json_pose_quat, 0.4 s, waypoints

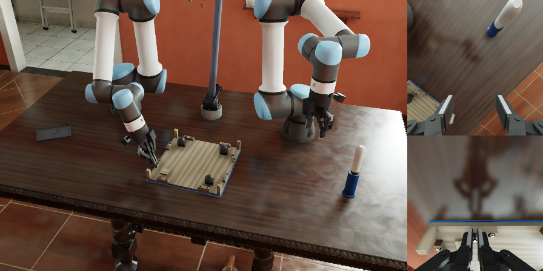R 465 -131 48, 3 37 -93, -100 7 0, 6. L 469 469 296, -1 0 -100, 77 64 -1, 63. Camera 1724 401 1075, -80 -20 -56, -25 97 1
{"right": {"position": [0.465, -0.131, 0.048], "rotation": [0.140, -0.671, 0.717, 0.128], "gripper": 0.006}, "left": {"position": [0.469, 0.469, 0.296], "rotation": [0.004, -0.424, -0.906, 0.001], "gripper": 0.063}}

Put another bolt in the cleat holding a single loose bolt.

{"right": {"position": [0.465, -0.132, 0.047], "gripper": 0.000}, "left": {"rotation": [0.001, -0.424, -0.906, 0.004]}}
